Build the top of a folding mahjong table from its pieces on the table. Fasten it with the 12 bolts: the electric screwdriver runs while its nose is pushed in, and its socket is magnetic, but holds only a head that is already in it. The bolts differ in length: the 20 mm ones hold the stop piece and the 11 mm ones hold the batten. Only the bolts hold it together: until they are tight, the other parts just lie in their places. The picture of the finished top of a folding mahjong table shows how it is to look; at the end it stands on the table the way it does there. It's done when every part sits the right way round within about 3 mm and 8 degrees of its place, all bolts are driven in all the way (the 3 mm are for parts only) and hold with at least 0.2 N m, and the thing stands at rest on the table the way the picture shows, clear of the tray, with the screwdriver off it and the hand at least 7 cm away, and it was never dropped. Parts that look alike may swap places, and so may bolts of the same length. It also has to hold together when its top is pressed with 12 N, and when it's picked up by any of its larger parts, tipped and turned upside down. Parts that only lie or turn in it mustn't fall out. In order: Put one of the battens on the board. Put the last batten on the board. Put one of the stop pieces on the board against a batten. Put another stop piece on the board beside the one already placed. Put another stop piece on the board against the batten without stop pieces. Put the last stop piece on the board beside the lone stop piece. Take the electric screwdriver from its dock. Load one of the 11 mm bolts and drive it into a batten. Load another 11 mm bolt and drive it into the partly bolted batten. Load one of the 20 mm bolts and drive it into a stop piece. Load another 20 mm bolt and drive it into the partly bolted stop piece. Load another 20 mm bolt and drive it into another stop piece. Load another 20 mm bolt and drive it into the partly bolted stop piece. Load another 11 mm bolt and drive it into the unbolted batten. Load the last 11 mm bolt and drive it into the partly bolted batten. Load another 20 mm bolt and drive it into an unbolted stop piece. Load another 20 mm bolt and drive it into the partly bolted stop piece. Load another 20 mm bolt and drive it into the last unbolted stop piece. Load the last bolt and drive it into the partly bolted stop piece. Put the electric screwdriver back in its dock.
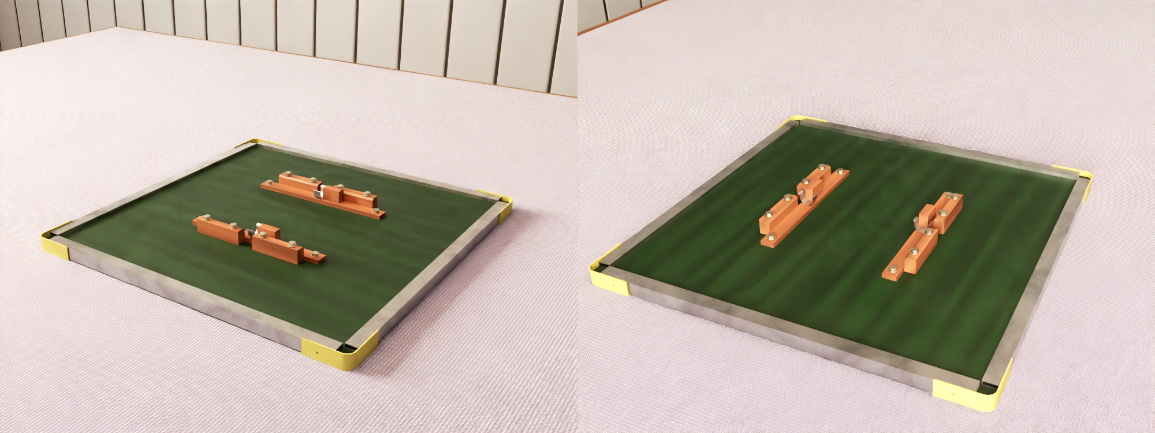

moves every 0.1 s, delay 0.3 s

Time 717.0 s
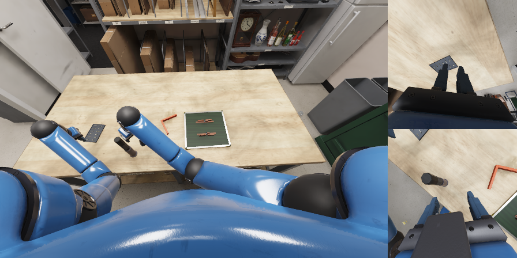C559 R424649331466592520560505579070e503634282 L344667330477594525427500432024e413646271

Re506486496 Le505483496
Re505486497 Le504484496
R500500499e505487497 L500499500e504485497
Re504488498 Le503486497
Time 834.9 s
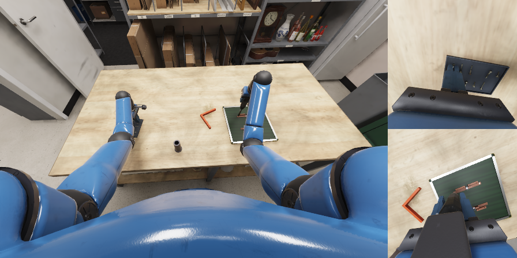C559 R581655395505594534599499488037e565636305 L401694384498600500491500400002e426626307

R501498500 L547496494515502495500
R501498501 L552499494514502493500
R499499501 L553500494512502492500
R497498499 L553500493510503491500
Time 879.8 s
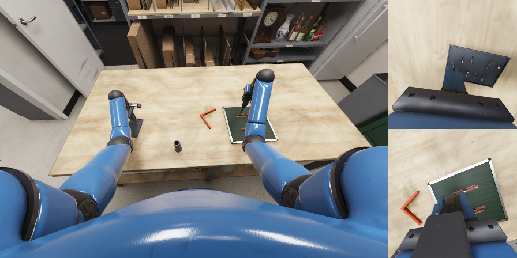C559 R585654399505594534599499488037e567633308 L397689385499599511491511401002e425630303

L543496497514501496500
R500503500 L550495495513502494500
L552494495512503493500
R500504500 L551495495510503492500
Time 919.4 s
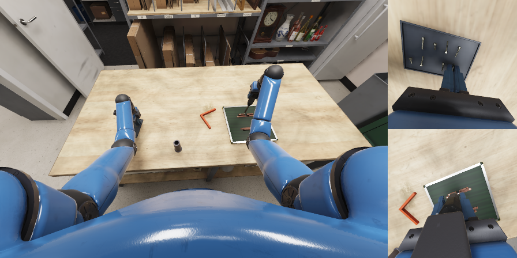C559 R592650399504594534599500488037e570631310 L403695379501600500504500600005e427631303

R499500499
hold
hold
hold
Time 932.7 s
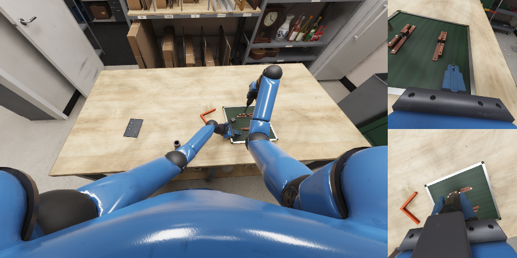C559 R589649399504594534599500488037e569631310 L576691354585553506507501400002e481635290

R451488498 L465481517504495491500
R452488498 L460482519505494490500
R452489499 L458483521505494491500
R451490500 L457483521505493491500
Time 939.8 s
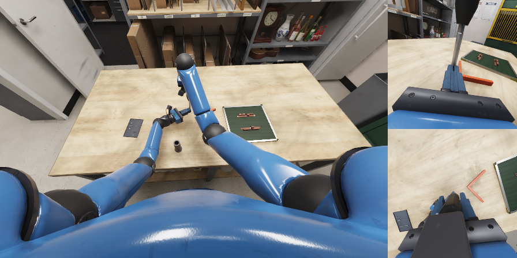C559 R494637397505594533599499488037e522620314 L495676395583508555555501417002e446645287

hold
R500499500
R500497500
hold
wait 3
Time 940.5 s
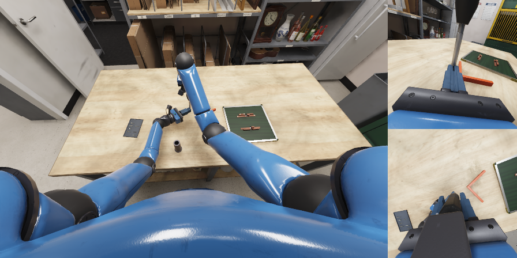C559 R494636397505594534599499488037e522620314 L495676395583507555555501417002e446645287

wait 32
L500499500500500499514
L500499500500500499511
L500499499
hold
hold
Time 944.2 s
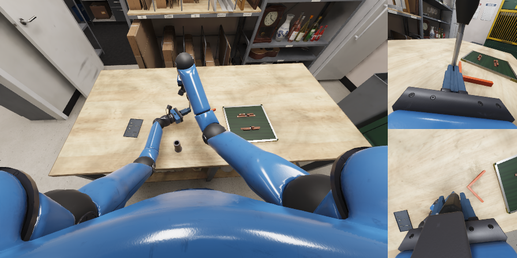C559 R494636397505594534599499488037e522620314 L495676395583507555555500417002e446644288

hold
hold
hold
hold
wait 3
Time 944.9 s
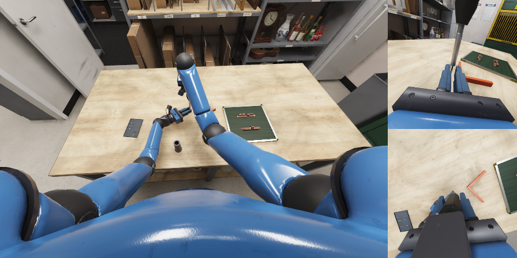C559 R494636397504594534599500488037e522620314 L495676395583507555555500417012e446644288

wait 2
R500498499
R500496499 L498499498
R502493499 L494499496501500501500
R509491499 L489500493503501503500
R520492500 L484499492507501507495
R533497501 L480500492513502513500
R542501501 L478501493519503518500
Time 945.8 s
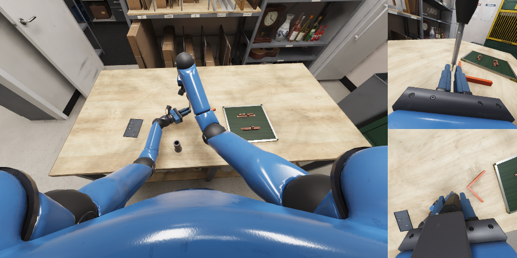C559 R494635397505594534599499488037e522620314 L494676394583507555555501417013e446645286

R546504501 L477502495523505523500
R547505501 L476503496525506527500
R546504501 L476503497526507528500
R546503501 L476503497526508527500
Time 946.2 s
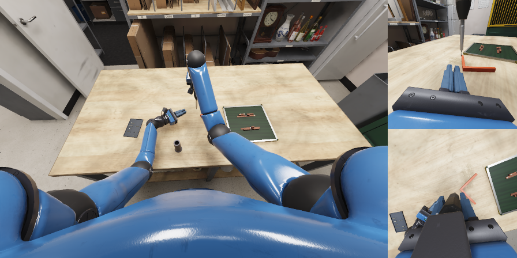C559 R508634398504594534599500488037e529623315 L485676391583512554550527418005e443647283

R547503501 L475503497525508527500
R547503501 L475503497524509528500
R547503500 L476503497523511528500
R547503500 L475503497522511528500
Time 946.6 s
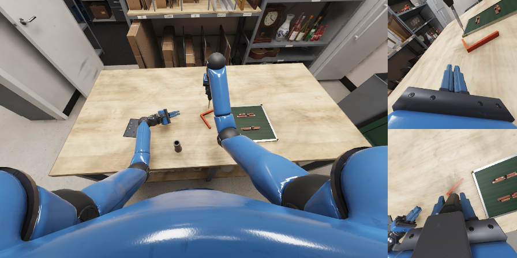C559 R526637398504594534599500488037e540627314 L475677390582524553525568431005e440647282

R547504500 L476504497521512528500
R546504500 L475504497520513528500
R547504500 L475503497519514528500
R547504500 L475504496517515527500
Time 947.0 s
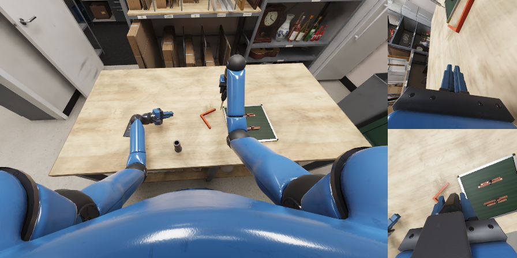C559 R550639399504594534599500488037e551630313 L463679388575540552475591466005e437647281

R547503500 L474504496516516527500
R546503501 L474503497515517527500
R546503501 L474503497513518527500
R545503500 L474503496512519527500
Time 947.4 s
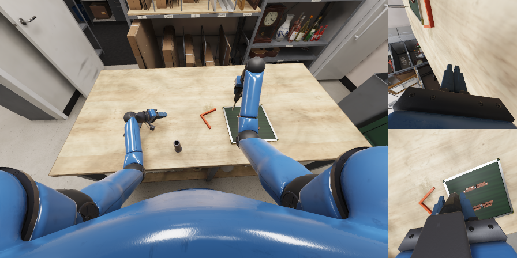C559 R568642399504594534599500488037e561630312 L453681387567554551439579497005e435647281

R538504499 L474503496511519526500
R529505500 L474503496509520525500
R516504500 L473503496507521525500
R506503499 L473503496506521524500
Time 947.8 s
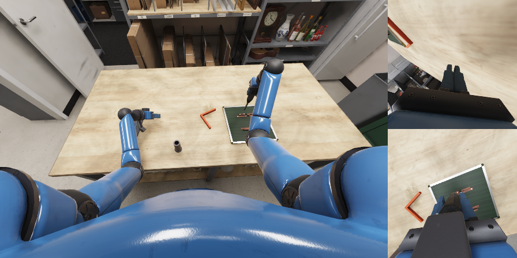C559 R591644400504594534599500488037e571628312 L440683386554570547416540536005e433646282

L473503496504522523500
L473503496502522522500
L474503496500523521500
L474502495499524521500
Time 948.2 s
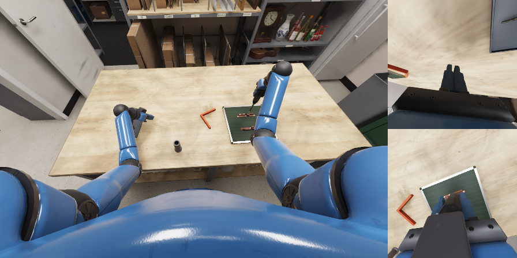C559 R600647400504594534599500488037e575628312 L427684384539582541424503565005e431645285

L474502494497524520500
L474502494495524518500
L474502494492524516500
L474502494490524514500
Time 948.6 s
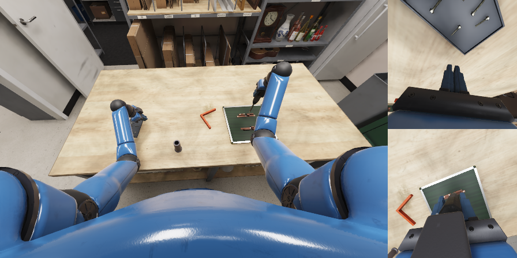C559 R600647400505594534599499488037e575628312 L416686382523592531455482588005e429642289

L477501495489523511500
L481500495489520508500
L487500495492514505500
L492499496494508503500
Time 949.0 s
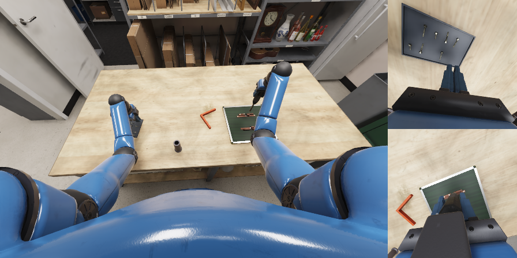C559 R600647400505594534599499488037e575628312 L405687380509598517491484598005e427636296

L496499498
hold
L500500499500500500500
hold
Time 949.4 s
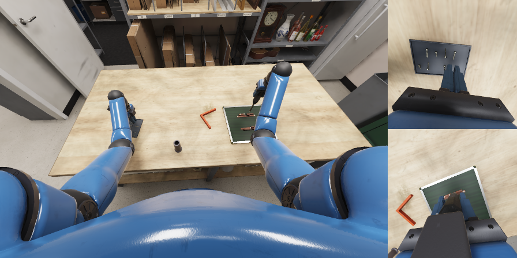C559 R600647400505594534599499488037e575628312 L398687378501600500519500598005e424630303

hold
L500499500
hold
hold
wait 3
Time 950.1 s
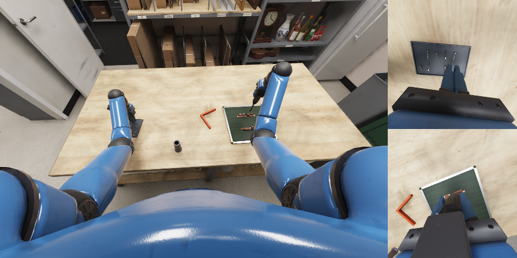C559 R600647400505594534599499488037e575628312 L397687378501600499520501598005e424630303

hold
hold
hold
hold
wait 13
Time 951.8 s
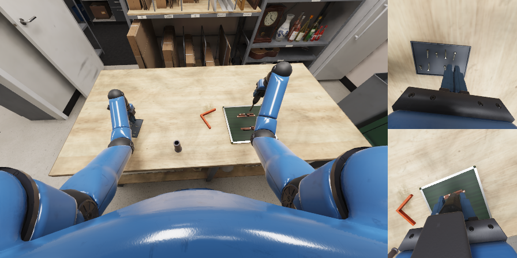C559 R600647400505594534599499488037e575628312 L397687378501600499520501598005e424630303

hold
hold
hold
hold
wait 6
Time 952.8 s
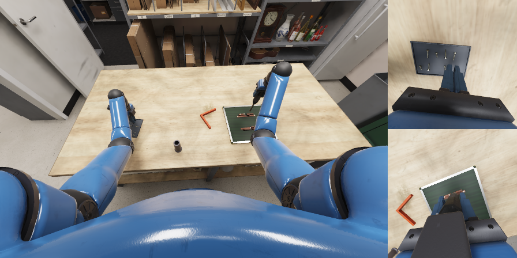C559 R600647400505594534599499488037e575628312 L397687378501600499520501598005e424630303

hold
hold
hold
hold
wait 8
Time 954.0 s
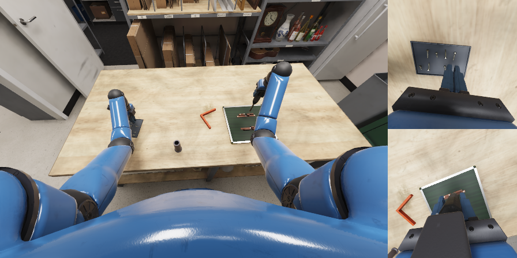C559 R600647400505594534599499488037e575628312 L397687378501600499520501598005e424630303

hold
hold
hold
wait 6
L499500499
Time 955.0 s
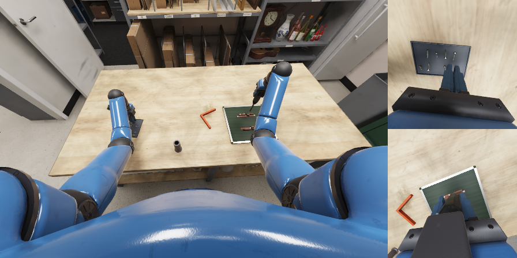C559 R600647400505594534599499488037e575628312 L397687378501600499520501598005e424630303

R499500499 L496505500
R499503498 L493510501
R499504498 L491511502
R500503498 L491511502
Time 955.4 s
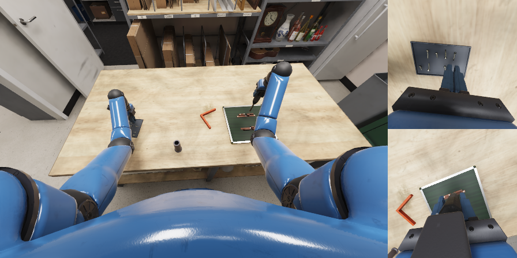C559 R600647400505594534599499488037e575628312 L397687378501600499520501598005e424630303

R500502499 L494509500
R500501499 L498506500
R499499498 L500504500
R498499498 L500504500
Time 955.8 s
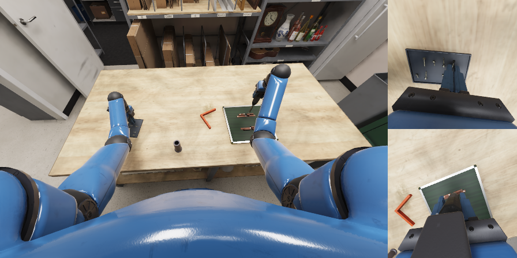C559 R600650399505594534599499488037e575629311 L394693379501600499520501598005e422628305

R500499499 L499503500
R502498499 L497501500
R502498500 L497501500
R501498501
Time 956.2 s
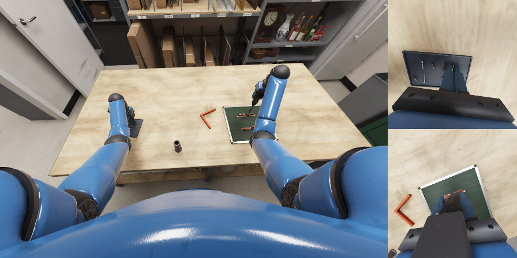C559 R599650399505594534599499488037e574629310 L393695379501600499520501598005e422627305

R500498501 L500501499
R498498501 L500501499500500500494
R497498499
R497498497
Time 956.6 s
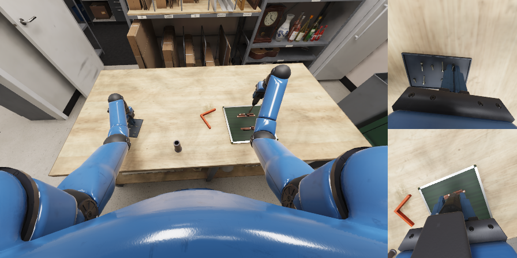C559 R600650400504594534599500488037e575629311 L392695379501600499520501598005e421626306

R499499497
R501499498
hold
R500498500
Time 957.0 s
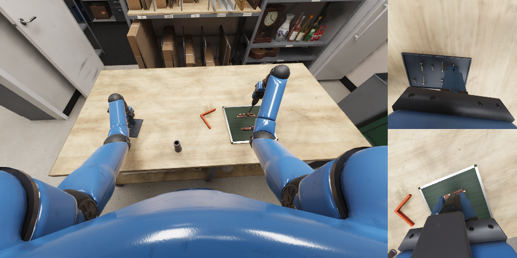C559 R599650399505594534599499488037e574629310 L392695379501600499520501598002e421626306

R500499501
hold
R499499500
hold
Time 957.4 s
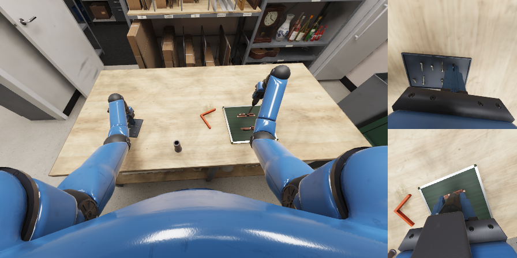C559 R600650399504594534599500488037e574629310 L392695379501600499520501598002e421627306

hold
hold
R500498499
hold
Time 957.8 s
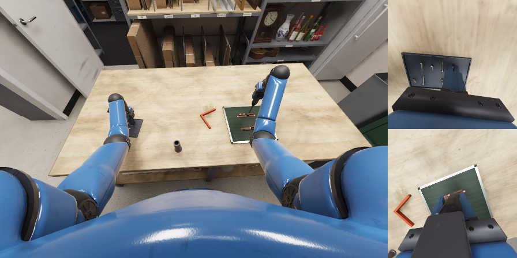C559 R600651399505594534599499488037e574629310 L392695379501600499520501598002e421627306

hold
hold
hold
hold
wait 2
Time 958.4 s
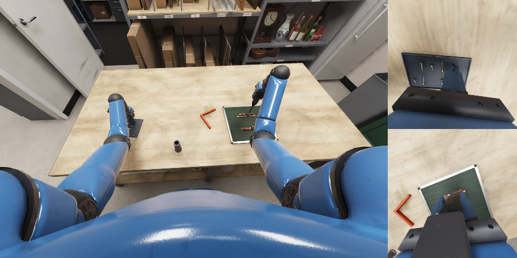C559 R600651399504594534599499488037e574629310 L392695379501600499520501598002e421627306

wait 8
R499499499
R499501499
R500503500
R500503500
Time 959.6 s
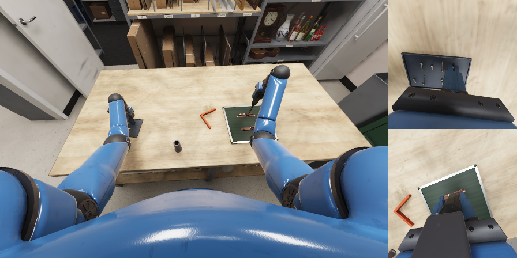C559 R600651399505594534599499488037e574629310 L392695379501600499520501598002e421627306

R500502500
R499501500
R499500499
R500499498
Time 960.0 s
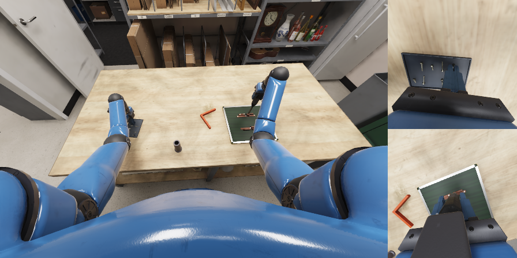C559 R600652399505594534599499488037e574630310 L392695379501600499520501598002e421627306

hold
R501498500
hold
R500498501
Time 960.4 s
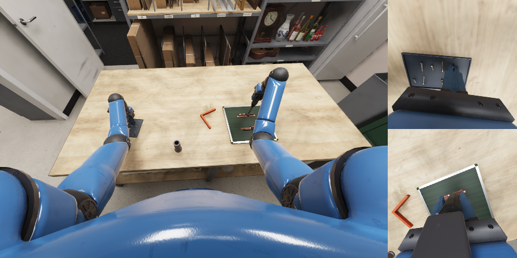C559 R600653399504594534599500488037e574630309 L392695379501600499520501598002e421627306

R498499501
R498499499
R498499498
R500498498
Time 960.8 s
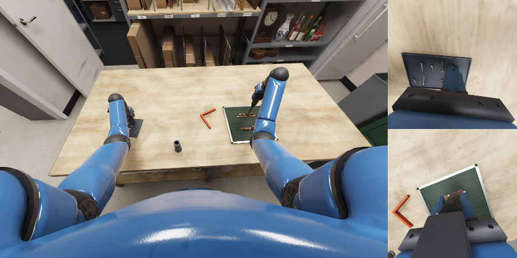C559 R600653400504594534599500488037e574630310 L392695379501600499520501598002e421627306

hold
hold
R500499500
hold
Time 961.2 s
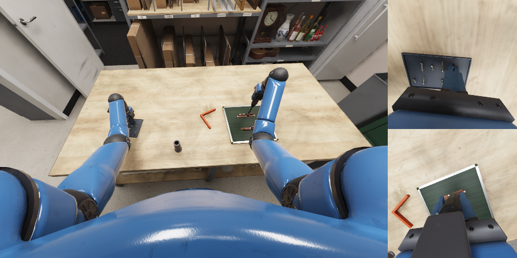C559 R600653399505594534599499488037e574630309 L392695379501600499520501598002e421627306

R500499500
hold
hold
hold
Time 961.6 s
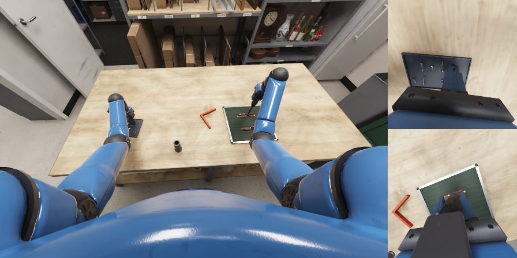C559 R600653399504594534599500488037e574630310 L393695379501600499520501598002e421627306

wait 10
R499501500 L500498499500500500500
R499502500 L500494499501500500500
R500503500 L504488501504498501500
R500504500 L510484502508495502500
R500504500 L521484501513490500500
